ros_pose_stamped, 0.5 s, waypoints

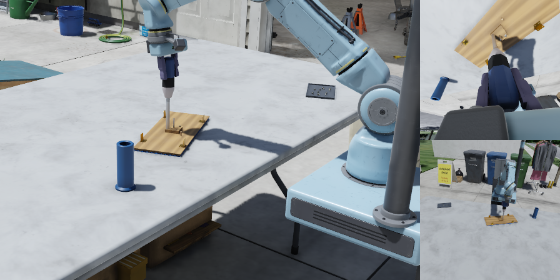R 646 92 179, -17 1 -98, -10 -100 1, 33. Base. Camera -467 1405 680, 55 -75 -37, -80 -60 4
pose: {position: {x: 0.6461, y: 0.0919, z: 0.1791}, orientation: {x: -0.995, y: 0.050, z: 0.087, w: 0.002}}
gripper: {position: 0.0332}
base: {forward: 0.0000, left: 0.0000, turn_left: 0.000}

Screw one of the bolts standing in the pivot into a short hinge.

pose: {position: {x: 0.6462, y: 0.0918, z: 0.1835}, orientation: {x: -0.995, y: 0.050, z: 0.087, w: 0.001}}
gripper: {position: 0.0000}
base: {forward: 0.0000, left: -0.0001, turn_left: 0.000}
